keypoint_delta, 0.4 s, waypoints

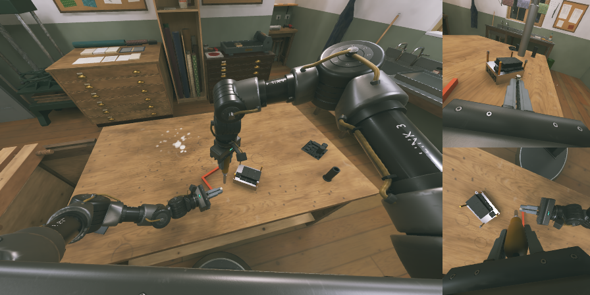R 15 482 345, -1 100 1, -69 0 -72, 34. L -8 694 328, 88 15 44, 45 -1 -89, 4. Base. Camera 801, 0 75 66, 100 0 0

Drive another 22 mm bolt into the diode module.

R482498482477500475524499524 L500500500498500505502500497 B500500500
